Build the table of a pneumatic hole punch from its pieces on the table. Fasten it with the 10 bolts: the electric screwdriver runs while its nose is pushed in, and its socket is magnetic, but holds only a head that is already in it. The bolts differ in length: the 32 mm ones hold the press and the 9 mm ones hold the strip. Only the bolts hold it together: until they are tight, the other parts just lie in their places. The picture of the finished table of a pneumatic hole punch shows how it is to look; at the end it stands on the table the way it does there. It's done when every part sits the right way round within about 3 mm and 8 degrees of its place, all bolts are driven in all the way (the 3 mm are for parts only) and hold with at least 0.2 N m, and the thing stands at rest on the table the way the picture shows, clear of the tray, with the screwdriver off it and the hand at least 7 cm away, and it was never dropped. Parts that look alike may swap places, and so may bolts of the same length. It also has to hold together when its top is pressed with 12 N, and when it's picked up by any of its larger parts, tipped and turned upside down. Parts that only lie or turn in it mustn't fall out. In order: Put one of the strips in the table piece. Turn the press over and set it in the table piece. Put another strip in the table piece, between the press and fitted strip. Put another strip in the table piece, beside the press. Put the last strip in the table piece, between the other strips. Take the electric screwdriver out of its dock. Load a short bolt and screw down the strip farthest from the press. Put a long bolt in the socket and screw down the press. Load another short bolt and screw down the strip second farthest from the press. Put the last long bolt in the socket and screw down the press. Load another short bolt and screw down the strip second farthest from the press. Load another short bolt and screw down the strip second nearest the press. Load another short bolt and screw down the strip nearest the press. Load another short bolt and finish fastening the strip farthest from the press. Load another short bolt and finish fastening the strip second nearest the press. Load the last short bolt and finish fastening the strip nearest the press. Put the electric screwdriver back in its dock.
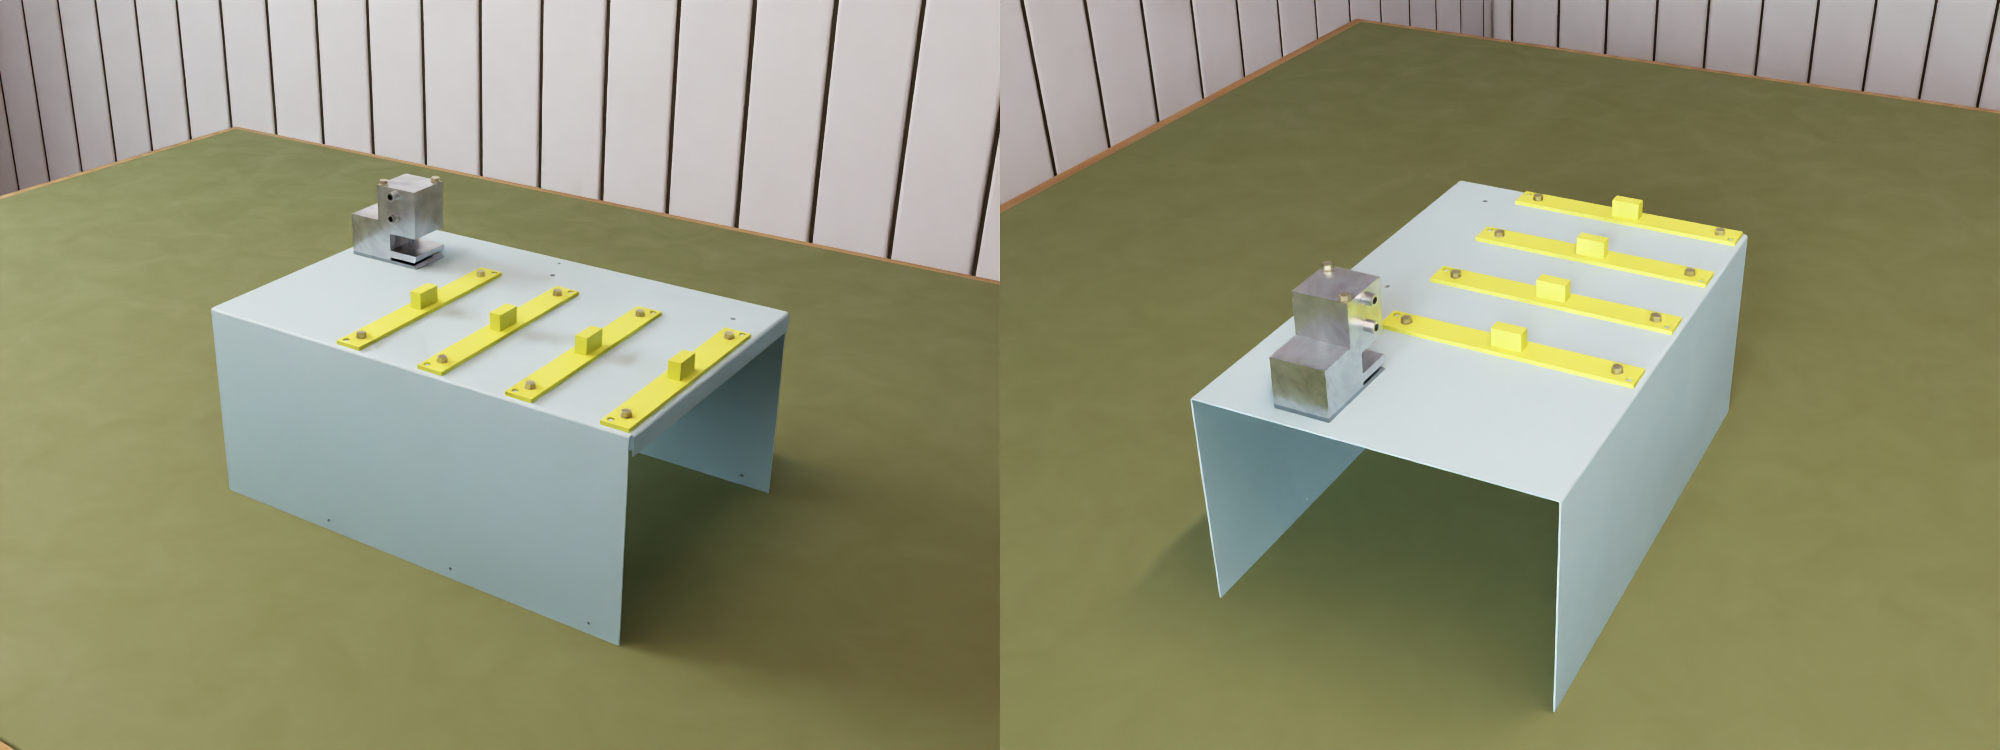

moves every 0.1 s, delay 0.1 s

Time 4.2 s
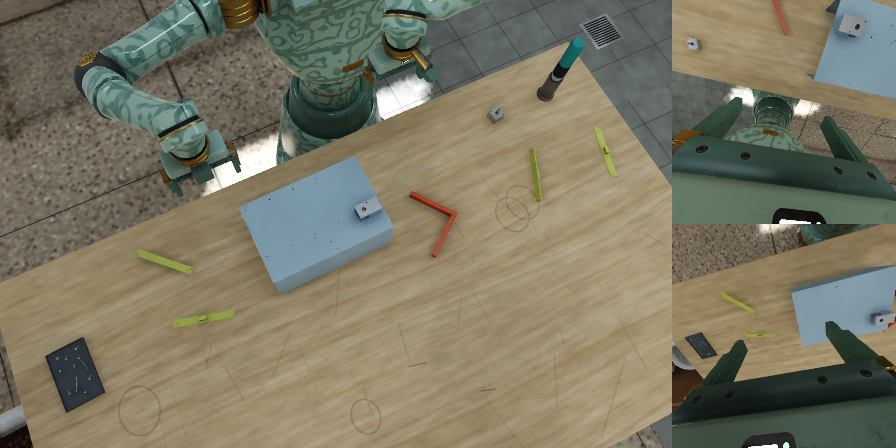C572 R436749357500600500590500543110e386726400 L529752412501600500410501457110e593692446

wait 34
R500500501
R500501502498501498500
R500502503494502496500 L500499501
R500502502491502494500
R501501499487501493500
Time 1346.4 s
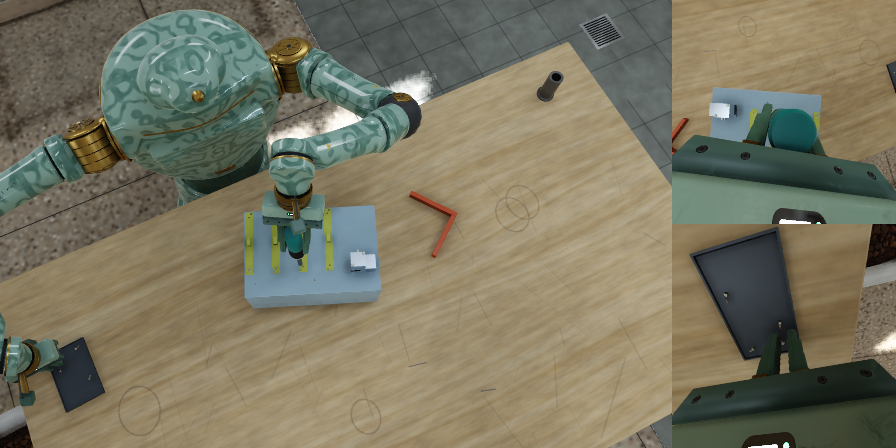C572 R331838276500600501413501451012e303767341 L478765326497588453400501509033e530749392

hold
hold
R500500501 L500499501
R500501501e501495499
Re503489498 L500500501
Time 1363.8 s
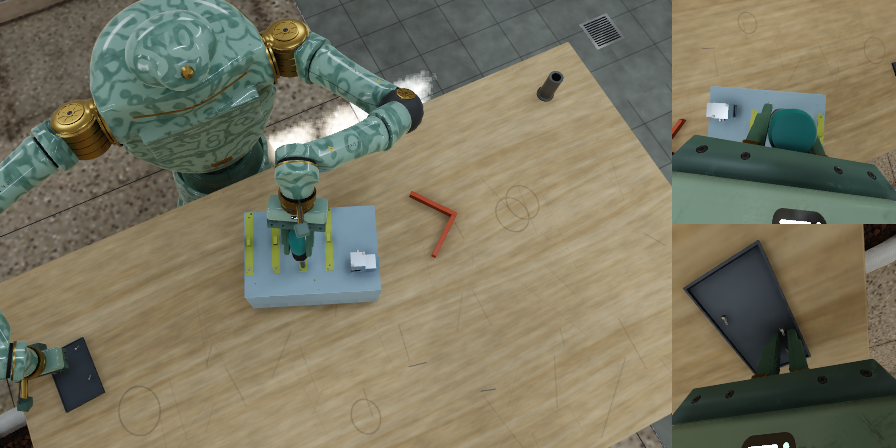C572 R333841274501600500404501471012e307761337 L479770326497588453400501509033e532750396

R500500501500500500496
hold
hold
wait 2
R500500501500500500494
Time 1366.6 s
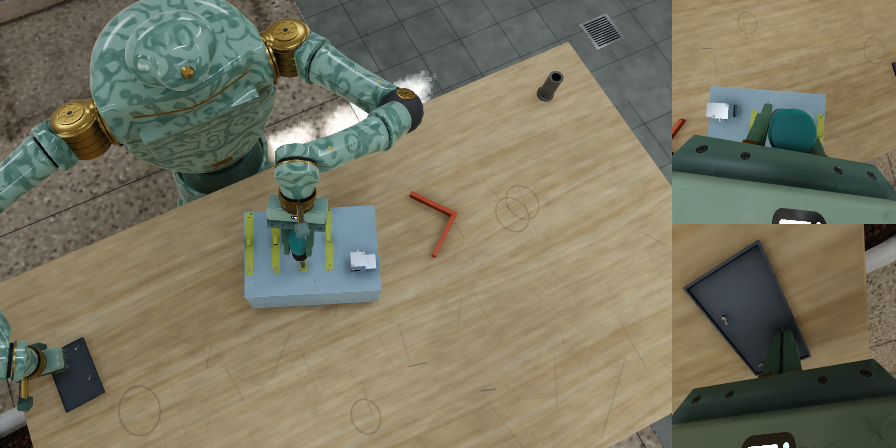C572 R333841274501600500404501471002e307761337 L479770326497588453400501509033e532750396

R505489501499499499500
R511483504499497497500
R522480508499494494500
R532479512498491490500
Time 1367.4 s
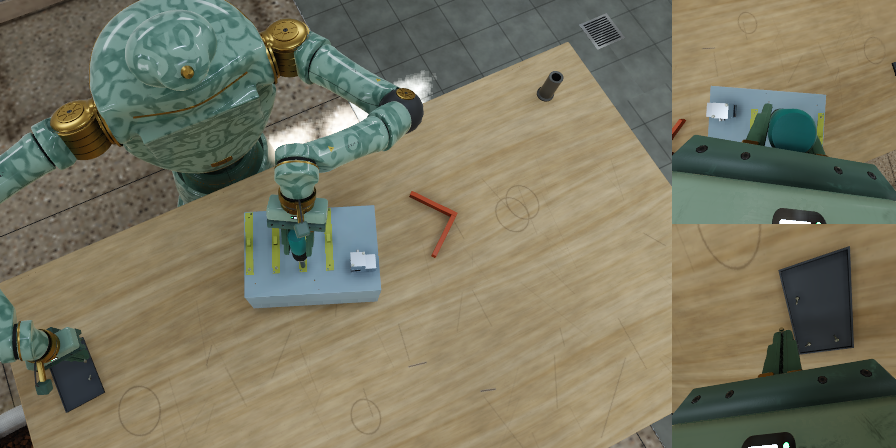C572 R355827281522597496414517452002e303760342 L479770326497588453400501509033e532750396

R550479517493488485500
R550478518493488485500
R549478519492487485500
R547479519491488485500e499497501
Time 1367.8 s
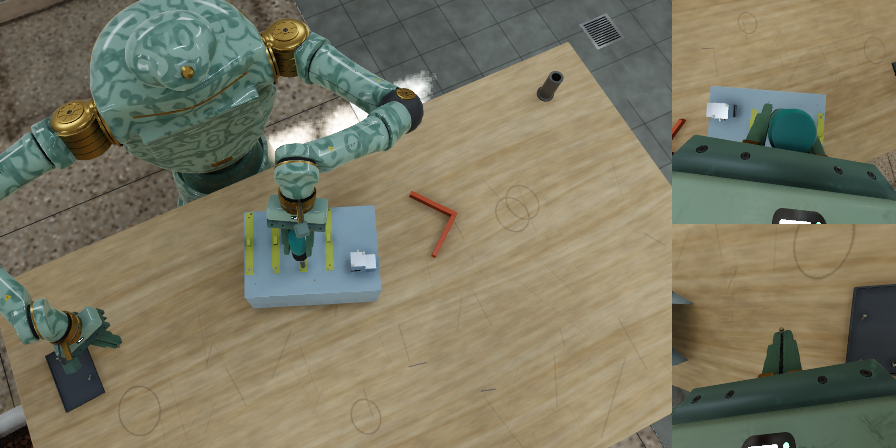C572 R376818288543590492429528435002e302761343 L479770326497588453400501509033e532750396

R546479520491489485500
R547478520490489485500
R549478520490489486500
R550476520489490486500
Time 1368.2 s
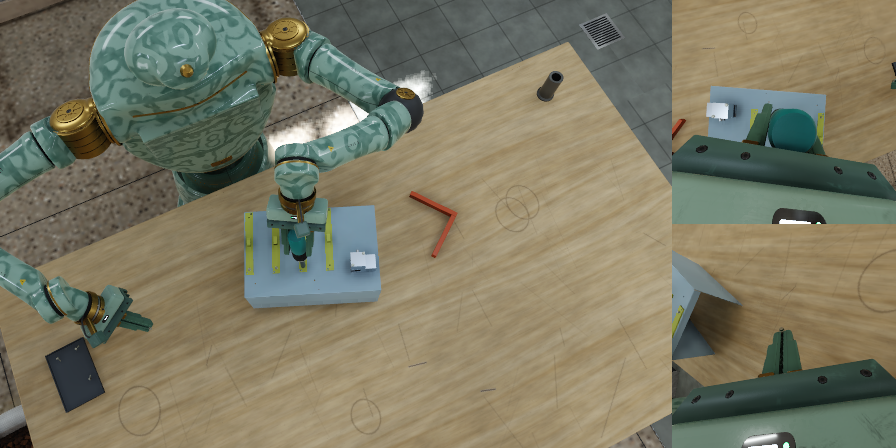C572 R396809296562578489448530420002e302760343 L479770326497588453400501509033e532750396

R550476519488490485500 L500500501
R549477517487491485500e513495486 L500502501
R548478516487492486500 L500503501
R548477516487492486500 L500505501
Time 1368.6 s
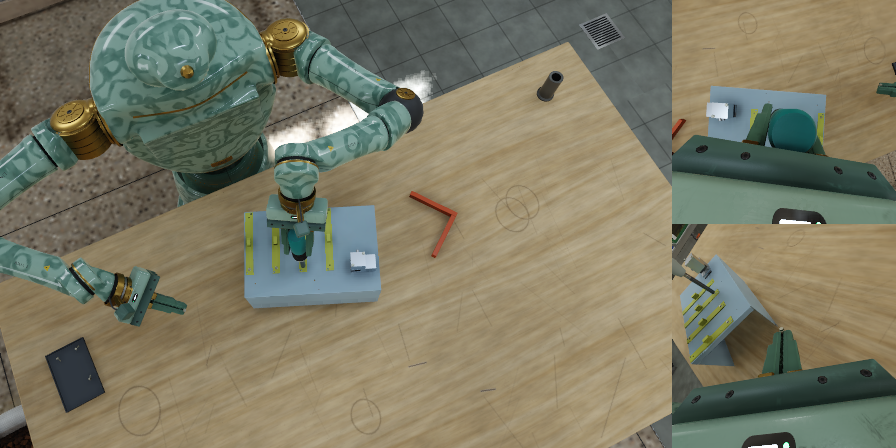C572 R420799304579559485467522408002e309758336 L479770326497588453400501508033e532750396

R547476519486493486500 L499504501
R546478520486494486500
R545480518487494487500
R544483514489495489500 L499504500502500500500
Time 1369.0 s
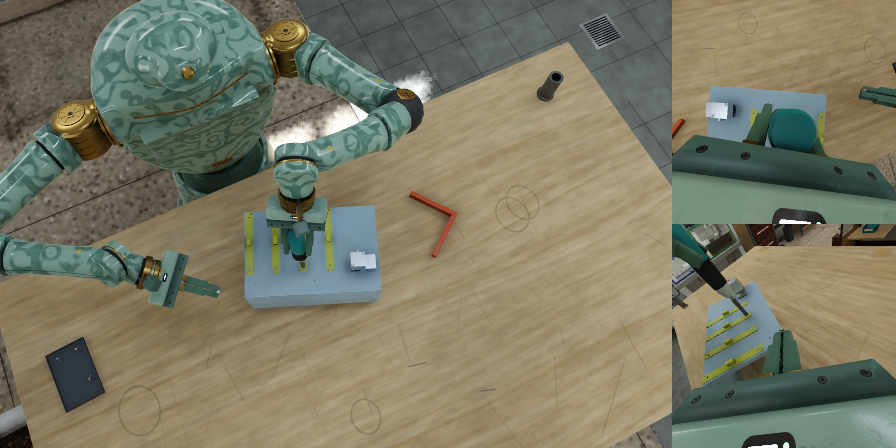C572 R437790311589542484478510403002e316758330 L479771327497588453400501508033e532751396

R539487510492496491500
R531492505494498494500 L500503501
R522496501
R513498499499500498500
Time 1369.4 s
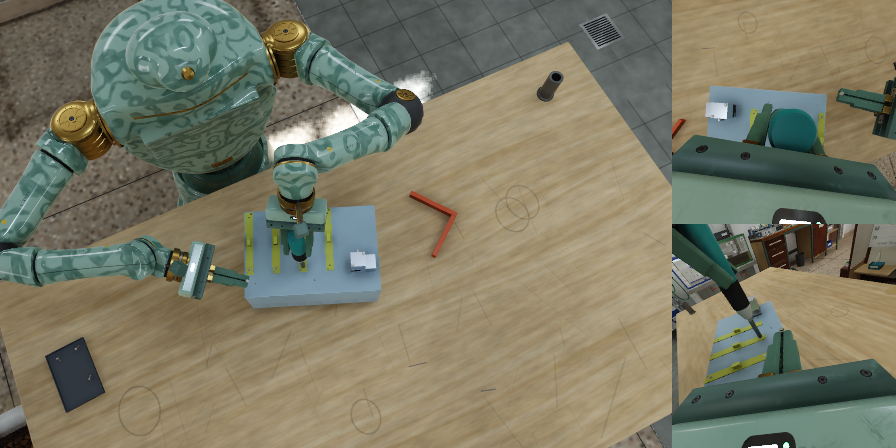C572 R454786314594530484483501401002e330765321 L479771326497588453400501508033e532750396

R506499499 L500503500
hold
R501500500 L500503501
hold
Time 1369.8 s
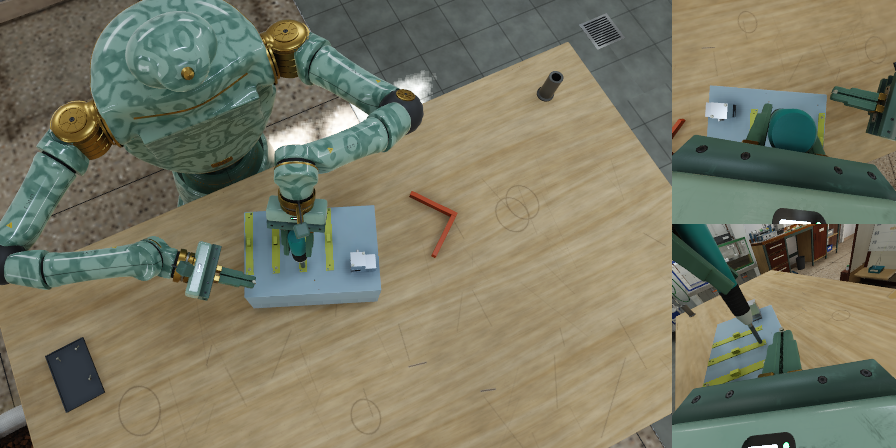C572 R455786314594529484483500401002e331766321 L479771326497588453400501508033e532750395

hold
hold
hold
hold
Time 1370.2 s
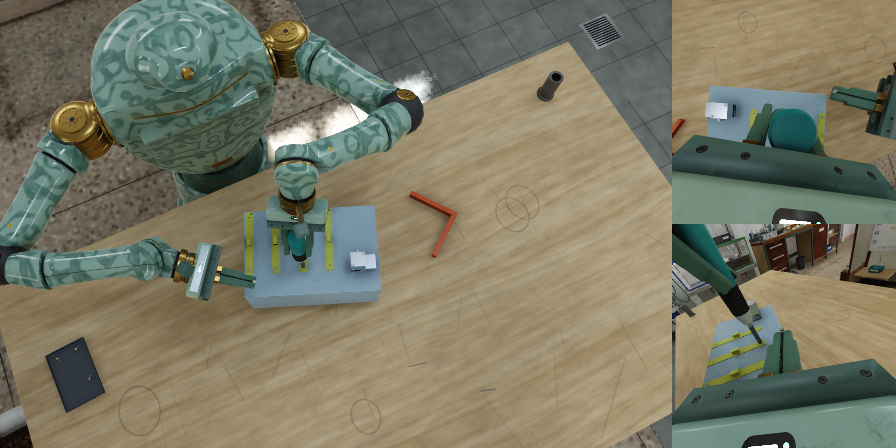C572 R455786314594529484483500401002e332766320 L479771326497588453400501508033e532751396

hold
hold
L500503501
hold
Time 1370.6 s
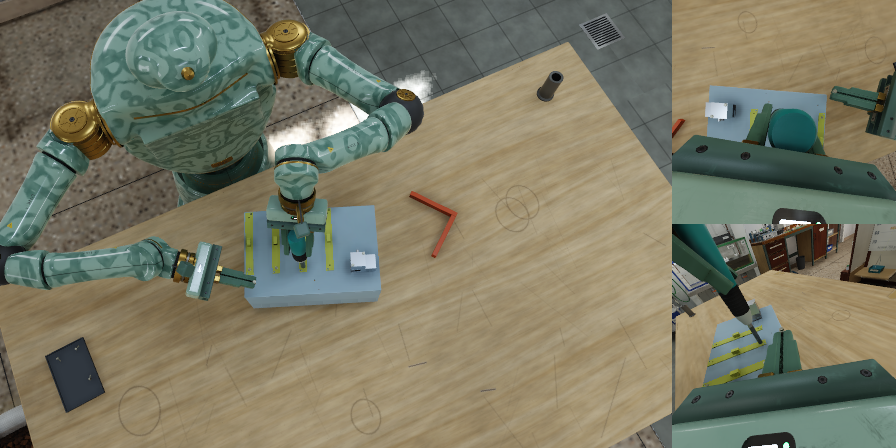C572 R455786314594529484483500401002e332766320 L479771326497588453400501508033e532751396

L501504501
hold
L500503500
hold
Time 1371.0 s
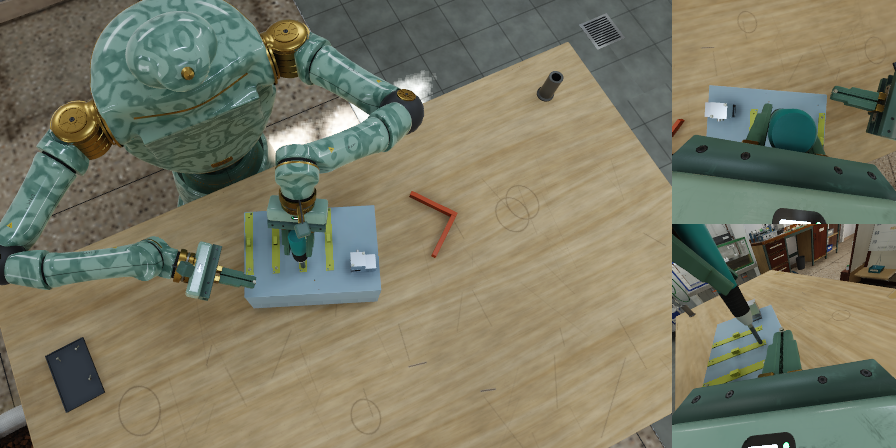C572 R455786314594529484483500401002e332766320 L479771326496588453400501508033e532751396

hold
L500503501
L500504501
hold
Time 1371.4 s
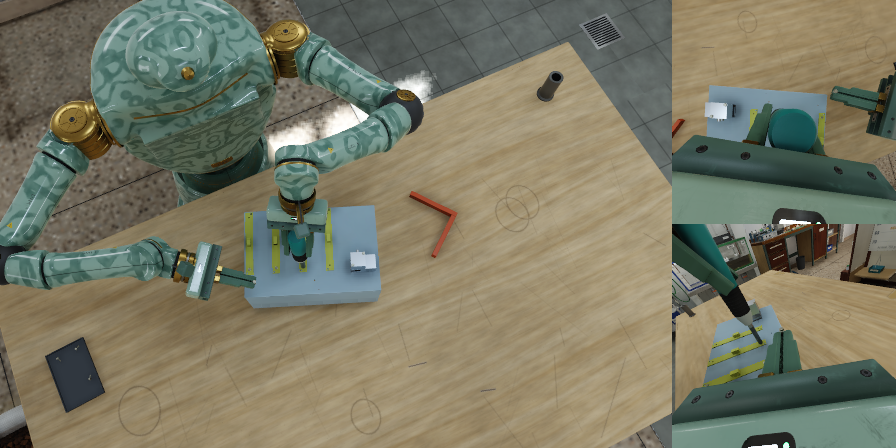C572 R455786314594529484483500401002e332766320 L479771326497588453400501508033e532751396

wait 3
L500503501
hold
L500504501
hold
hold
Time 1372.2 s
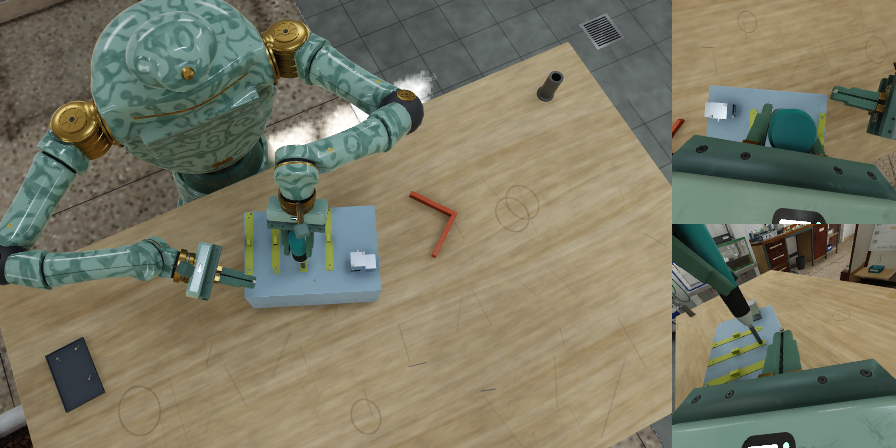C572 R455786314594529484483500401002e332766320 L479772326497588453400501508033e532751396

hold
hold
L500504501
hold
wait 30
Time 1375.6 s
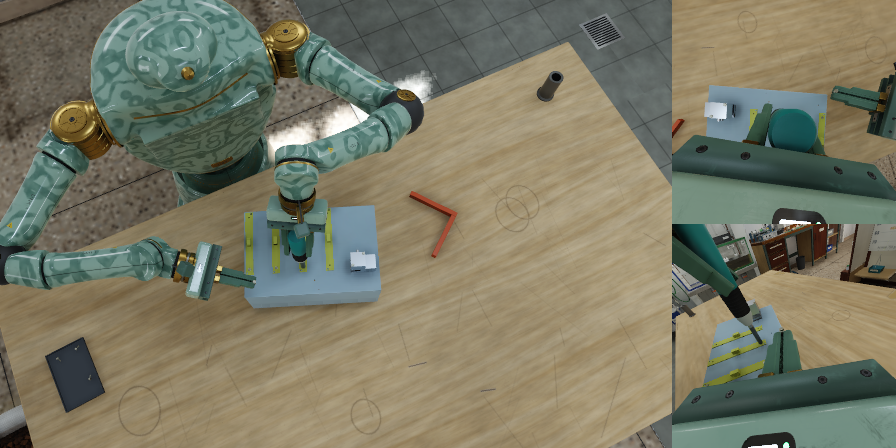C572 R455786314594529484483500401002e332766320 L479772327497588453400501508033e532751396

hold
hold
hold
hold
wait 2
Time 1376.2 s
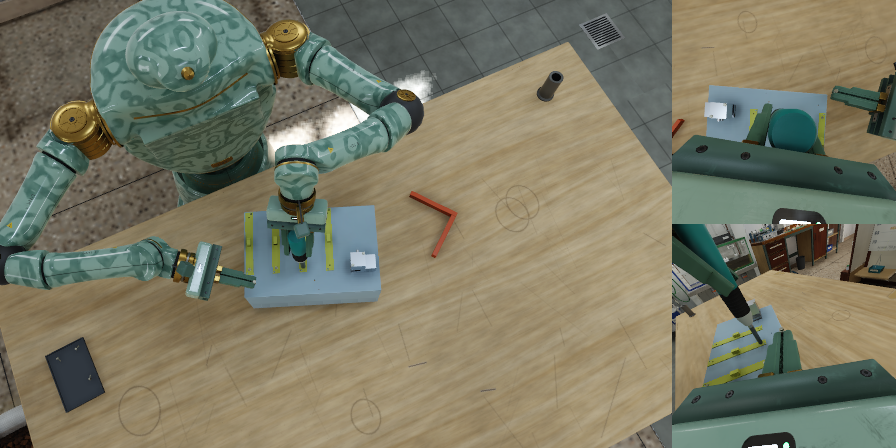C572 R455786314594529484483500401002e332766320 L479772327497588453400501508033e532751396

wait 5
L500501501
L499498500
L499492500
L498484500
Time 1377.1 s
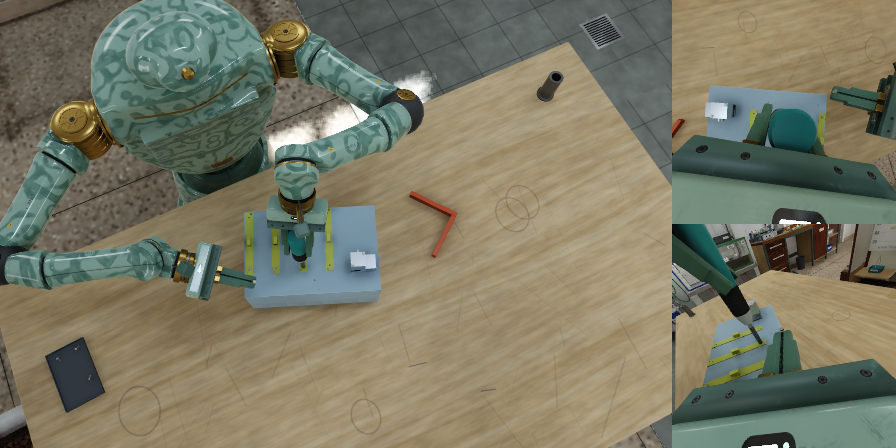C572 R455786314594529484483500401002e332766320 L479771326497588453400501508033e532750396

L494473498
L489466494
L483463491
L480462489
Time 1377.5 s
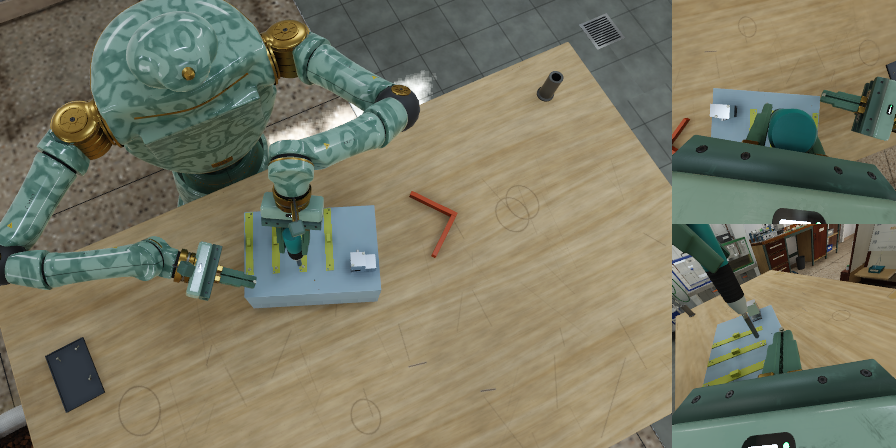C572 R455786314594529484483500401002e332766320 L476759324497589454400501508033e525740392

L478463488
L476466487
L476472486
L477478486
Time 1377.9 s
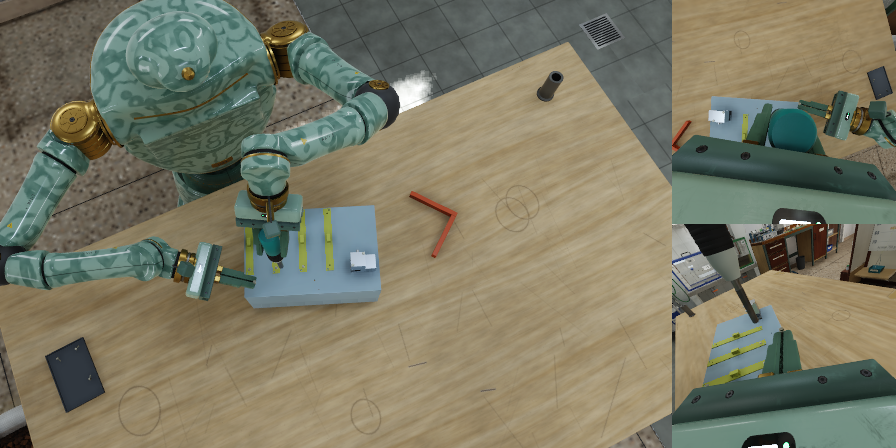C572 R455786314594529484483500401002e332766320 L467746319497589455400501508033e516731388

L479486487
L482494489e480499488
L487499492
L491500496
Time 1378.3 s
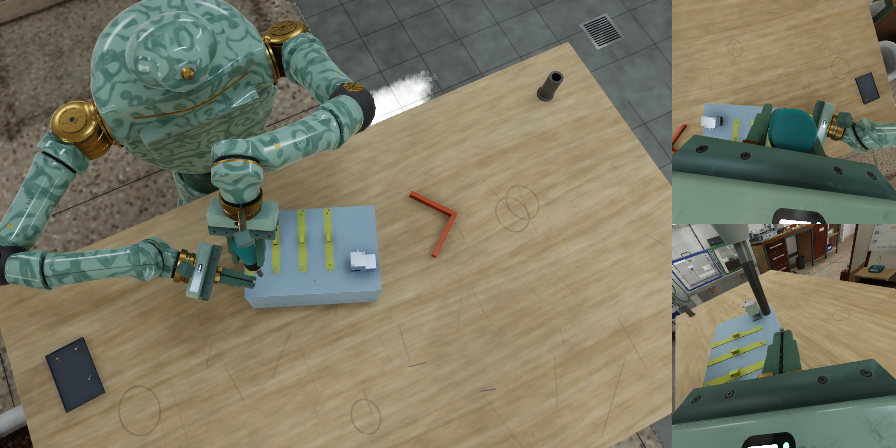C572 R455785313594529484483501401002e332766321 L458740313497589454400501508033e503727382

L494501498
hold
hold
hold
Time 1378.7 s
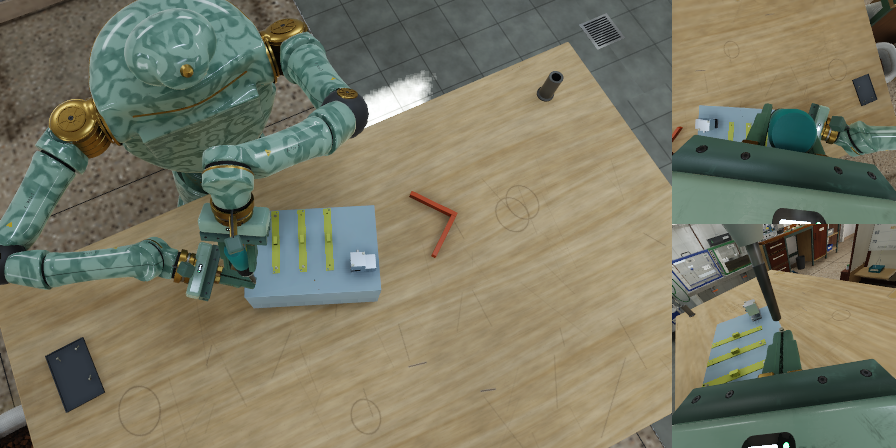C572 R455786313594529484483501401002e332766321 L456741311497589454400501508033e502727382

hold
hold
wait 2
R499499501500500500508
hold
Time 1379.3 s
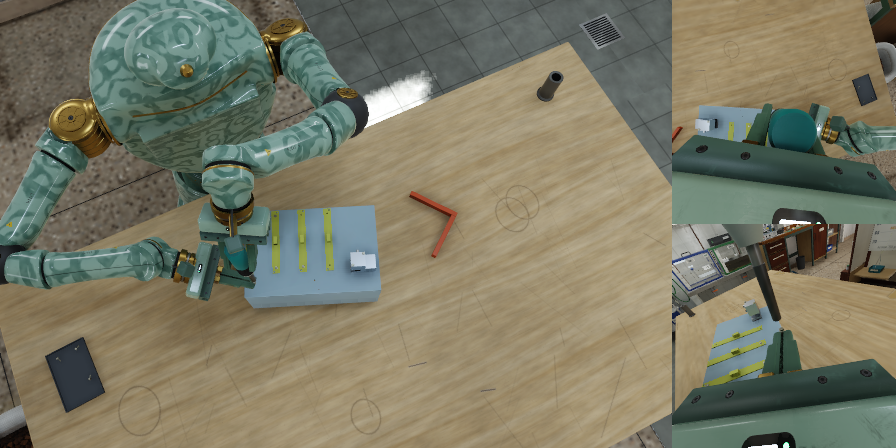C572 R455786314594529484483501401002e332766321 L456741311497589454400501508033e502727382

hold
hold
hold
hold
R500500501500500500508
hold
R500499501
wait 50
L500499501
L499501501
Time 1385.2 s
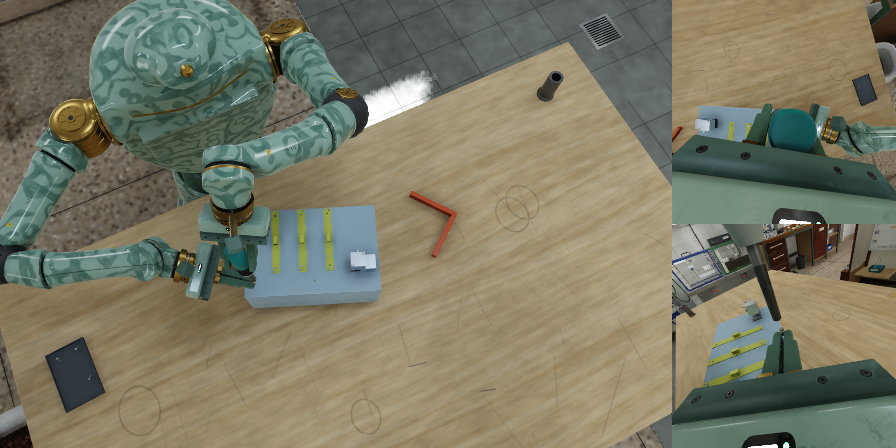C572 R455786314594529484483501401002e331766321 L456741311497589454400501508033e502727382

L498504501
L498505501
L498504501
L499502502
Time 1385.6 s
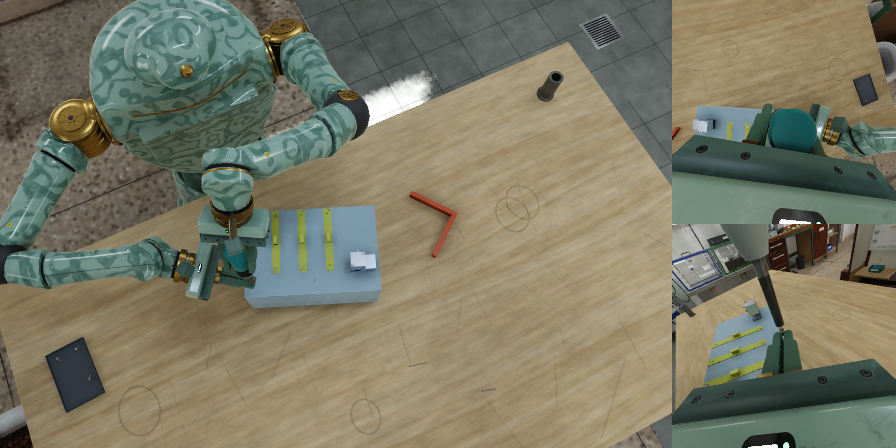C572 R455786314594529484483501401002e331766321 L455743311497589454400501508033e503728381

L500501502
L500500501
L500500500
L499500500
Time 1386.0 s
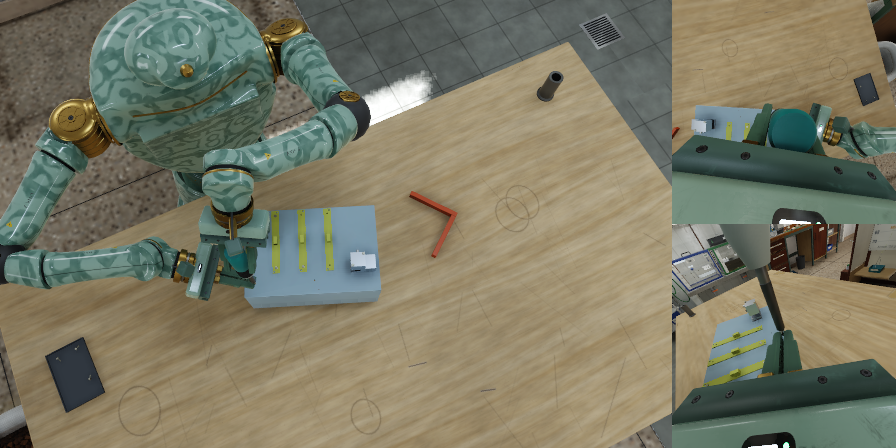C572 R455786314594529484483501401002e331766321 L455744311497589454400501508033e503729381

L500499500
hold
L501499501
L501500502
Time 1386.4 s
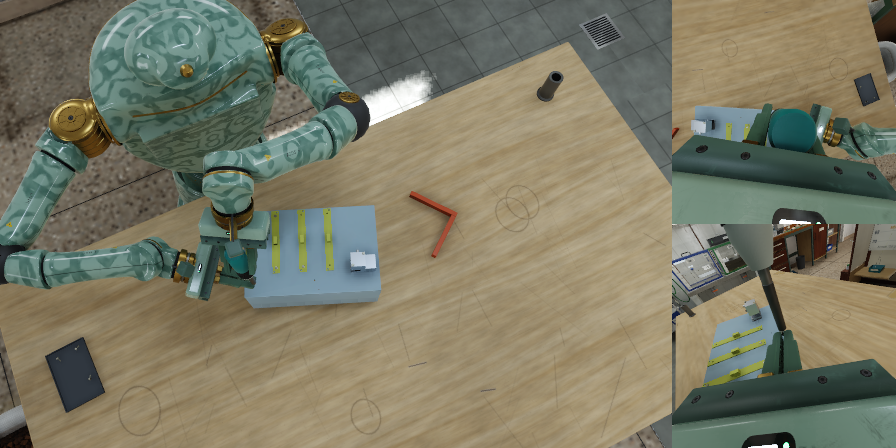C572 R455786314594529484483501401002e331766321 L455745311497589454400501508033e503729381

L500500503
L499500504
L498499503
L497499501
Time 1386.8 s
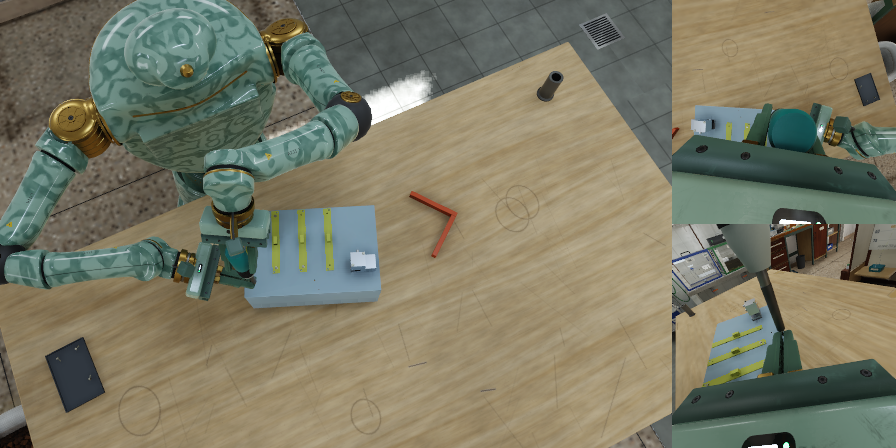C572 R455786314594530484483501401003e332766321 L455745312497588453400501508033e504730381

L497499500
L498500499
R500498501 L501500498
L502500498
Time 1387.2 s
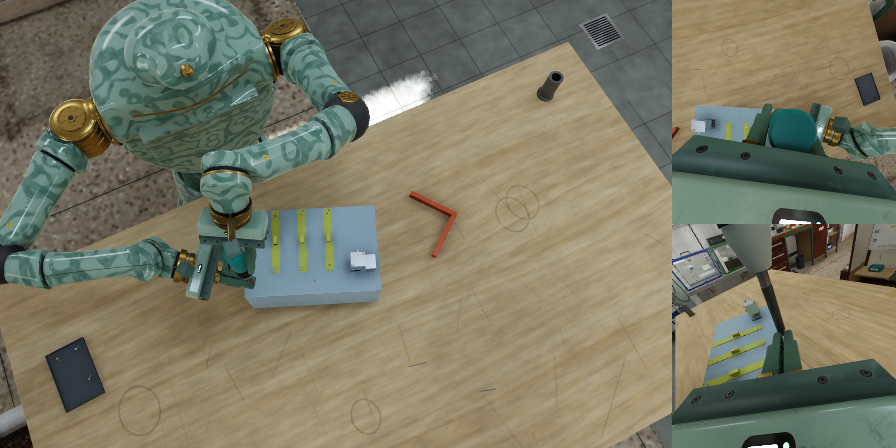C572 R455786314594530484483501401003e331766321 L454745311497589454400501508033e503729381

L503500500
hold
L501501502
R500498501499500498500 L499502502
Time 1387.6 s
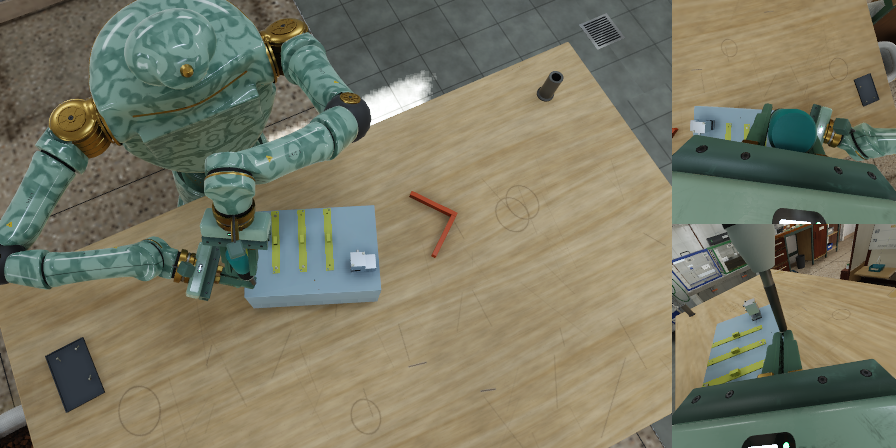C572 R455786314594530484483501401003e332766321 L455745311497589454400501508033e504730381

R500497500498500493500 L498502501
R500497500498500489500e495536505 L497501501
R501497500498500487500 L498500502
R502497500497500486500e498545511
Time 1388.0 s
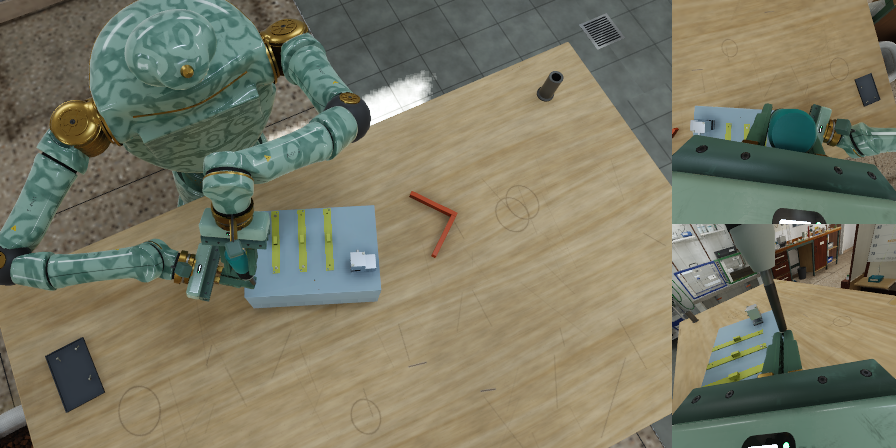C572 R456786313597518483483501401003e330778322 L455746311497589454400501508033e503730381

R502497501497500486500 L499499502
R501498501498500488500
R500499499499500492500 L499502501
L500503501
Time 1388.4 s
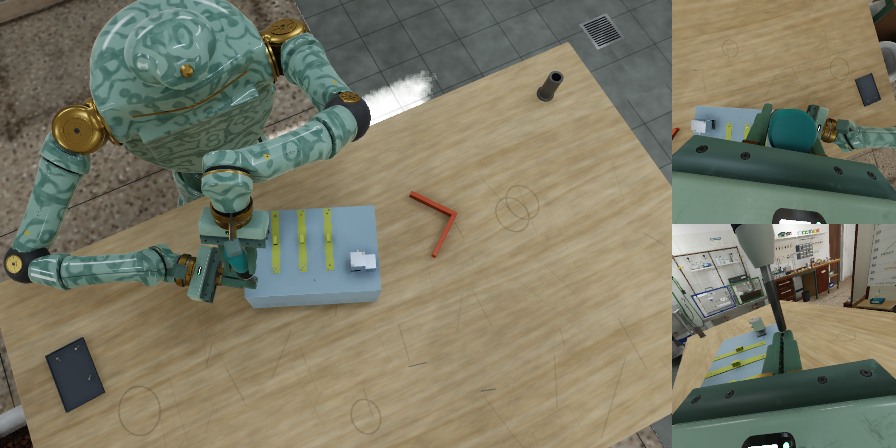C572 R456786313599503483483500401003e331791327 L455745311498589454400502508033e503730381

L500504502
hold
hold
L499502500
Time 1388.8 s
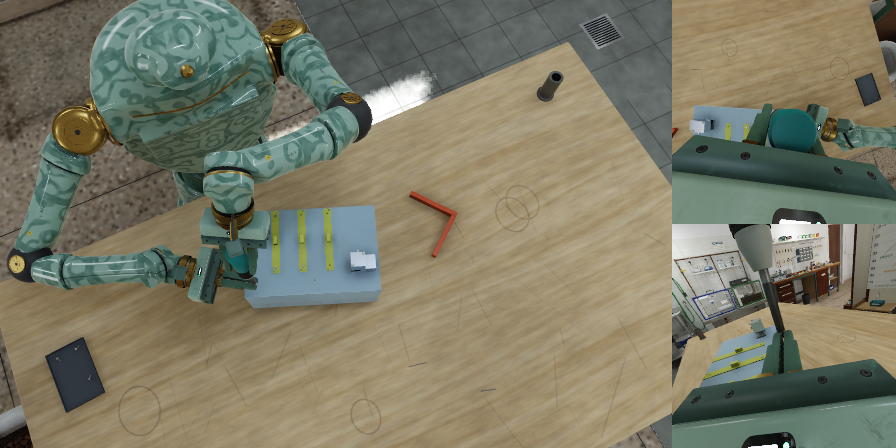C572 R456786313599502483483500401003e331793328 L455746311497589454400501508033e504730381

hold
L499501501
L499497501
L500496500
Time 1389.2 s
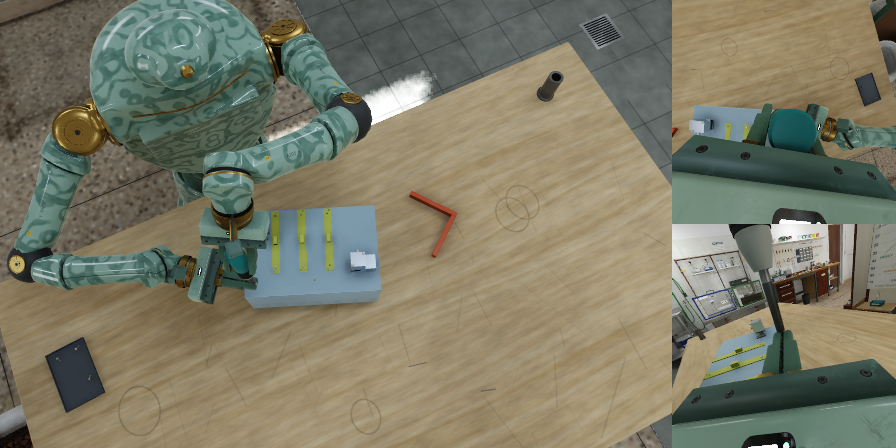C572 R456786313599502483483500401002e331793328 L455746311497589454400501508033e504730381

L499497500
hold
hold
hold
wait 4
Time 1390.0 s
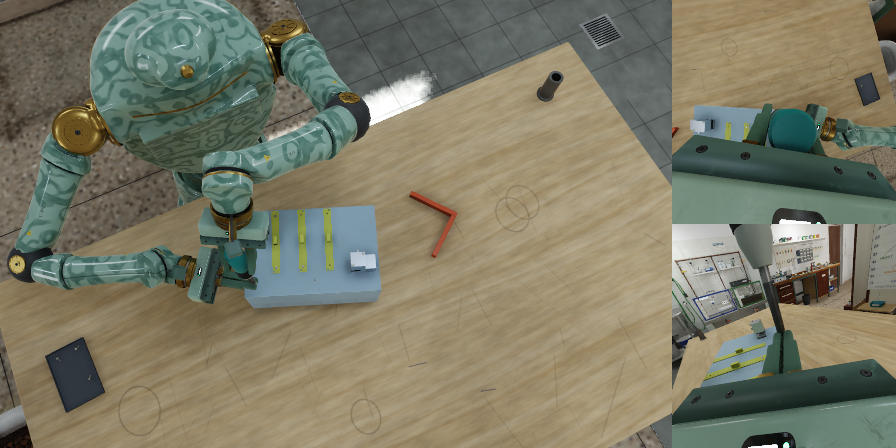C572 R456786313599501483483500401002e331793328 L455746311497589454400501508033e503730381

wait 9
L500499501
L500498501
L500496501
L500494501
L499492501
L499490501
